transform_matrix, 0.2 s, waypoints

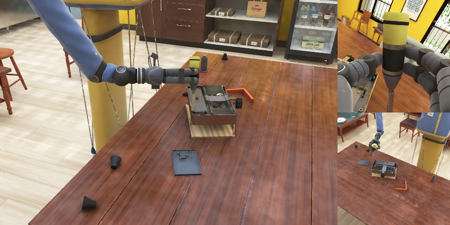R 558 -533 283, 91 42 -3, 41 -84 35, 31, tips 0 -28 176, 15 26 178, -15 25 177. Base. Camera 869 -1639 757, -30 82 -48, 94 35 1
matrix: -0.126 0.406 0.905 0.558 0.331 -0.843 0.424 -0.533 0.935 0.353 -0.028 0.283; gripper: 0.031; thumb: 0.000 -0.028 0.176; index: 0.015 0.026 0.178; middle: -0.015 0.025 0.177
base: 0.000 0.000 0.000

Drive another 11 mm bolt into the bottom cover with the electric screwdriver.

matrix: -0.080 0.412 0.908 0.557 0.186 -0.888 0.420 -0.526 0.979 0.203 -0.005 0.286; gripper: 0.016; thumb: 0.000 -0.008 0.168; index: 0.015 0.010 0.173; middle: -0.015 0.010 0.172
